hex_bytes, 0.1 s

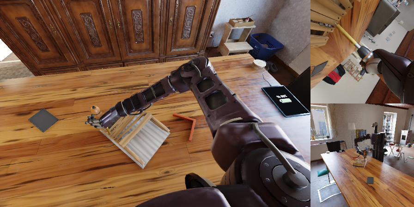R -261 494 298, -95 11 28, -26 19 -95, 0, tips 16 59 94, 18 64 105, 4 35 101, -10 50 101, -22 76 91. Base. Head -24 53. Camera 688, 0 80 60, 100 0 0

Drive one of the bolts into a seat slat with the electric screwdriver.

800800800800800800FFF800800800800800800800800800800800800800800800800800800800800
